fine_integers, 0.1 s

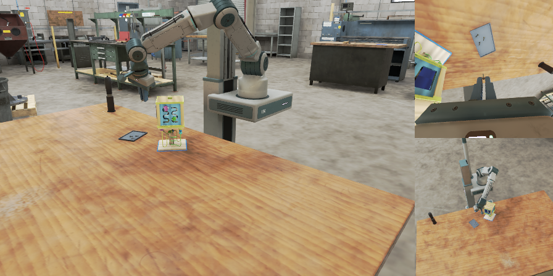R -151 -499 941, -31 31 -90, -95 -16 27, 6. Base. Camera 906 -1251 1231, -64 69 -35, 74 68 0
-15095,-49924,94078,-22751,20164,6984,609,0,0,0

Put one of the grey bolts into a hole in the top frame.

-13026,-49846,99055,-24783,17480,9416,462,-3,0,3
